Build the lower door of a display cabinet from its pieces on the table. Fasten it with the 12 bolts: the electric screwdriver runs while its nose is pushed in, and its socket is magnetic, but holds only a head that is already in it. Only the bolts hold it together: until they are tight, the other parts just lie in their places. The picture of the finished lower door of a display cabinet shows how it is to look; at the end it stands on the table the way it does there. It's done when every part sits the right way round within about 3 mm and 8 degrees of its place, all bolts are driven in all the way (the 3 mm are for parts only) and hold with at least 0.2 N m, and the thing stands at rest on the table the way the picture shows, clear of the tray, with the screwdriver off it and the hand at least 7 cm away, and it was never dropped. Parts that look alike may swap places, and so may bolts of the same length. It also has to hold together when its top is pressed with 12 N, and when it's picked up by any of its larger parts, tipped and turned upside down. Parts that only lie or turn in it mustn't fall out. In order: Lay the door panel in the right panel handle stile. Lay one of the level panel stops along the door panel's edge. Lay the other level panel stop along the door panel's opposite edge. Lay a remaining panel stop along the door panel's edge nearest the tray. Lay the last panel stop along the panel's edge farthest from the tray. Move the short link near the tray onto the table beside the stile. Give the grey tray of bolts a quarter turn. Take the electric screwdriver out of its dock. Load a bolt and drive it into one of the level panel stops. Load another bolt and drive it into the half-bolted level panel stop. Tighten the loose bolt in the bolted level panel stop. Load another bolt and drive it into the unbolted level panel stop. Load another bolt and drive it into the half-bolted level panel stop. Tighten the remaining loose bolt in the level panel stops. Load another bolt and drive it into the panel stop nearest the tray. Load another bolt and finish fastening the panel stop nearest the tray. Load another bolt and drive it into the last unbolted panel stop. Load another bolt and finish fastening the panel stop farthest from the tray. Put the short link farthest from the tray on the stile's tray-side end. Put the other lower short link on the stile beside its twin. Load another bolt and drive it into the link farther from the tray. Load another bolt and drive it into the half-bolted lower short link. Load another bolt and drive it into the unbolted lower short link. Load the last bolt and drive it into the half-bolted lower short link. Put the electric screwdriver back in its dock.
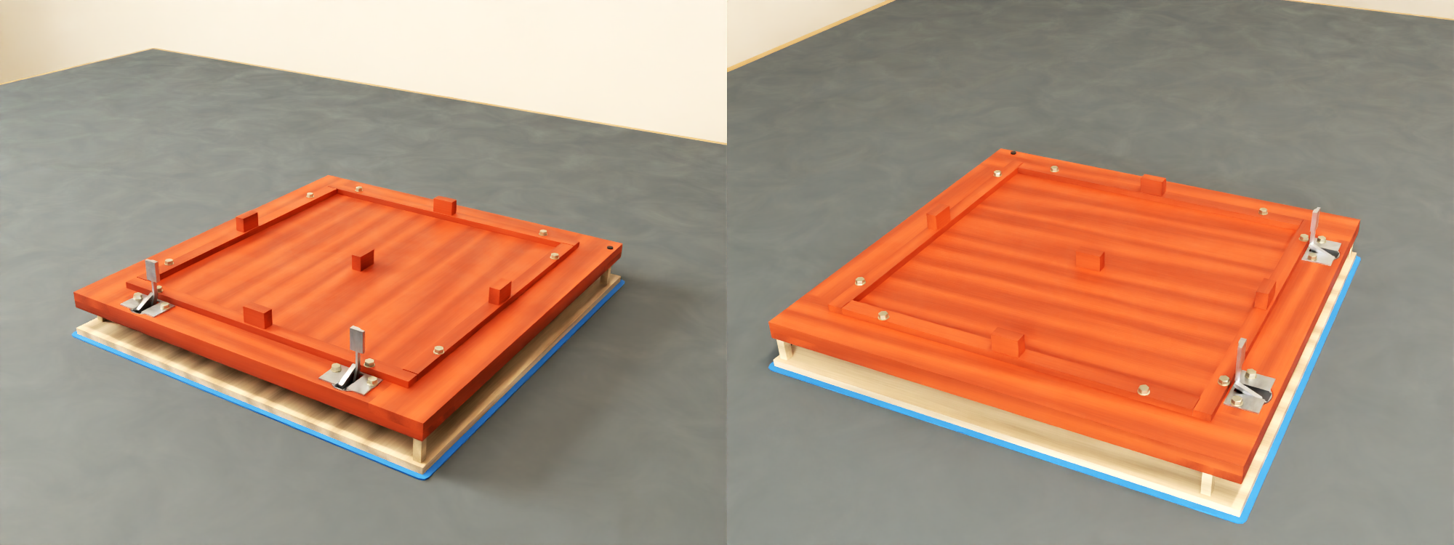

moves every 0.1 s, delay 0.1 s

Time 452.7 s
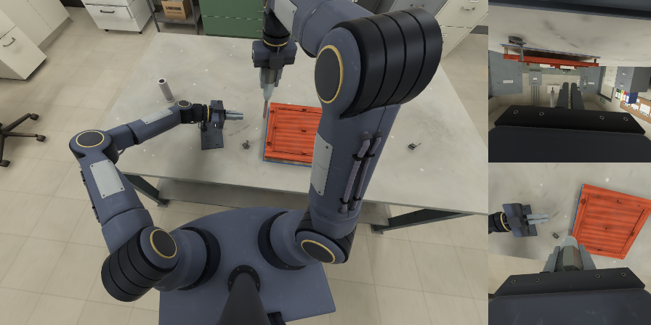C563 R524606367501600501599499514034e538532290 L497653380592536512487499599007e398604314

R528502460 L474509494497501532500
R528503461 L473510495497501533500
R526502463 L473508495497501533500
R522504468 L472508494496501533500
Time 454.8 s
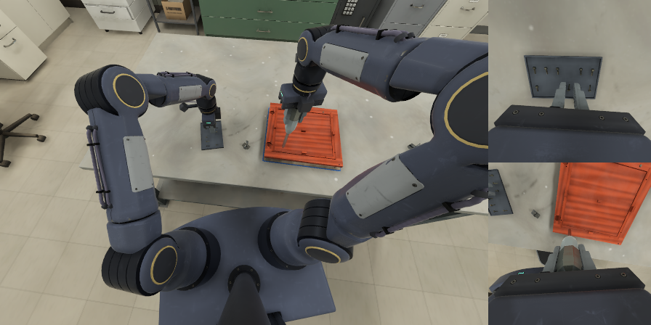C563 R540617344500600500599499514034e558528274 L466668374499600500493500600011e439564316

hold
hold
hold
hold
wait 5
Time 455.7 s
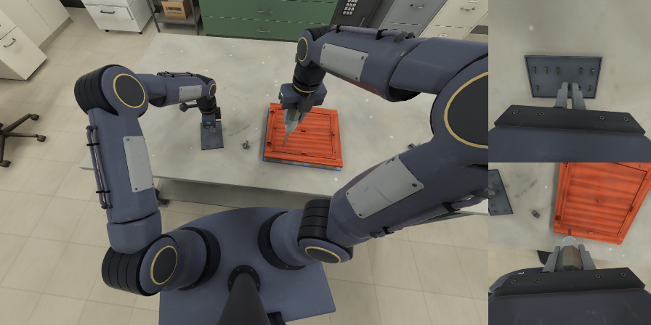C563 R540617344500600500599499514034e558528274 L466668374499600500493500600007e439564316

hold
hold
hold
hold
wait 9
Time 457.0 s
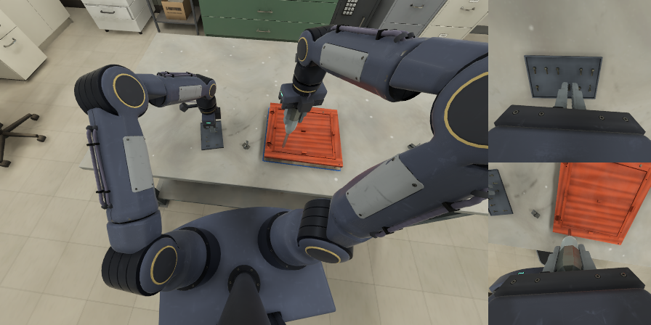C563 R540617344500600500599499514034e558528274 L466668374499600500493500600007e439564316

hold
hold
hold
hold
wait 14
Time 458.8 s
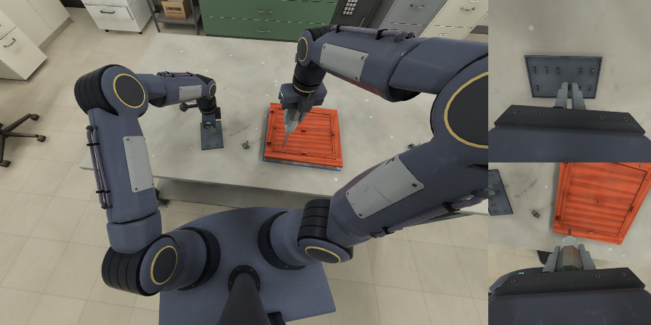C563 R540617344500600500599499514034e558528274 L466668374499600500493500600007e439564316

hold
hold
hold
hold
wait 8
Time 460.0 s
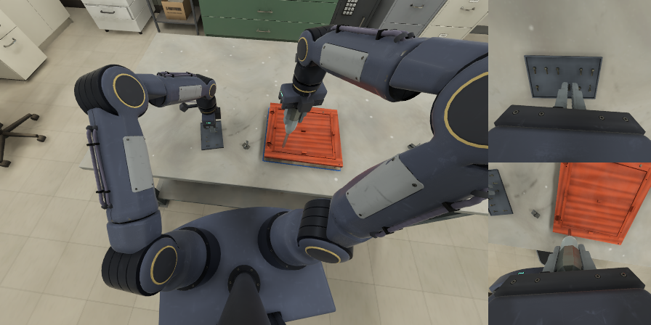C563 R540617344500600500599499514034e558528274 L466668374499600500493500600007e439564316

hold
hold
hold
hold
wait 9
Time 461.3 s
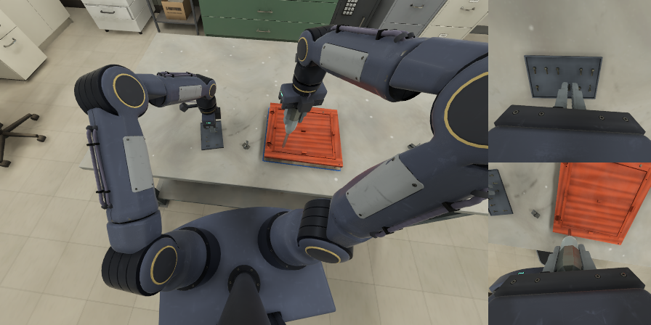C563 R540617344500600500599499514034e558528274 L466668374499600500493500600007e439564316

hold
hold
hold
hold
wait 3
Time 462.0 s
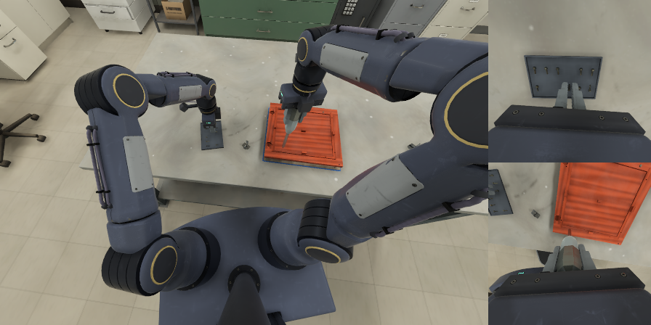C563 R540617344500600500599499514034e558528274 L466668374499600500493500600007e439564316

R500500498
R502505496
R504509496
R503509497
R501507498
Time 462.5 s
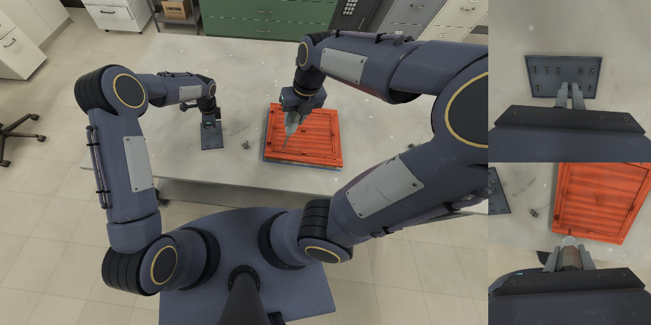C563 R541620344500600500599499514034e558528275 L466668374499600500493500600007e439564316

R499504498
R499502499
R500501499
R500500499
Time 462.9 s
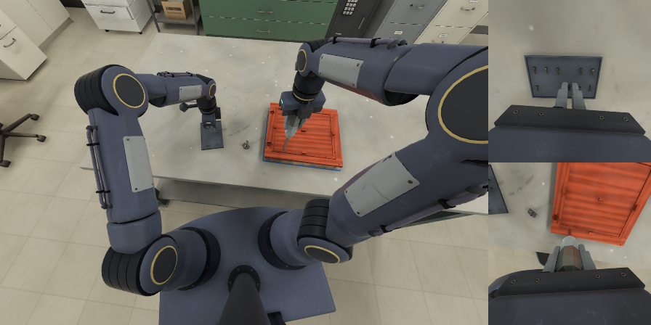C563 R541622343500600500599500514034e557528275 L466668374499600500493500600007e439564316

hold
hold
hold
hold
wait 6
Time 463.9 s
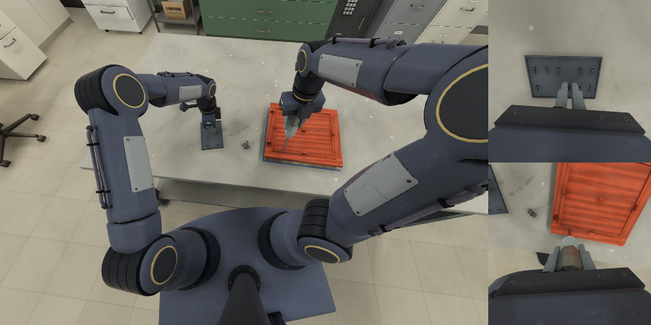C563 R541622343500600500599500514034e557528275 L466668374499600500493500600007e439564316

hold
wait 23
L500500499
R500498499 L500504499500502500500
R499497499 L500509499500503500500
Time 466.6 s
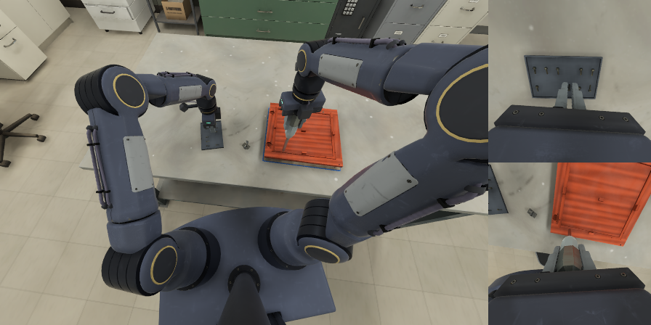C563 R541622343500600500599499514034e557528275 L466670374499600500495500600007e439565316

R498497499 L500510500
R496498500 L500508500500500500492
L500504499
R498499499
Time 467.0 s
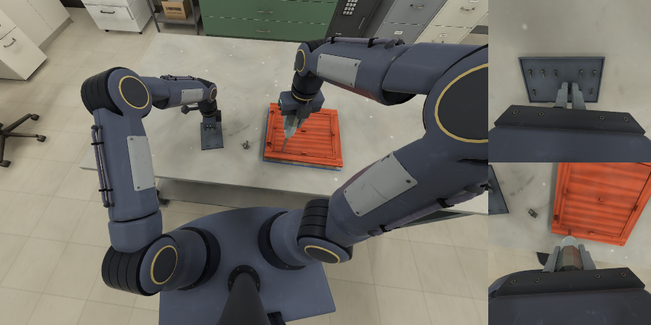C563 R540622344501600500599499514034e557528276 L466672375499600500495500600005e439567317

R499499500
hold
R499498500
R498498498
